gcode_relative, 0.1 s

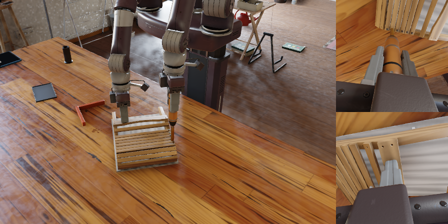R 476 82 93, 9 12 -99, -60 -79 -15, 0. L 428 286 229, 1 -1 -100, -60 -80 0, 30. Base. Camera 1099 860 825, -61 -54 -58, -67 75 0

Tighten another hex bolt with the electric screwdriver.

T1 G91 G1 X0.0 Y0.0 Z0.0 A0.0 B0.0 C0.0 S0.4
T2 G91 G1 X0.0 Y0.0 Z0.0 A0.0 B0.0 C0.0 S19.4
